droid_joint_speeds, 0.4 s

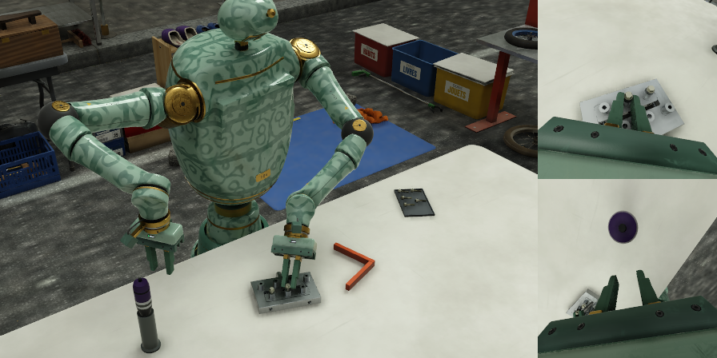R joints 36 105 -44 118 118 -83 -74, 327 -489 194, 0 0 -100, -90 -44 0, 32. L joints 73 -4 -109 77 29 -40 -110, 466 -206 50, 43 -64 -64, -86 -49 -9, 13. Torso joints 315. Base. Camera 1303 -1056 1132, -62 58 -54, 69 72 -1

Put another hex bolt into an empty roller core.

[0.00, 0.00, 0.00, 0.00, 0.00, 0.00, 0.00, 0.71, 0.00, 0.00, 0.00, 0.00, 0.00, 0.00, 0.00, 0.74, 0.000, 0.000, 0.000, 0.000]
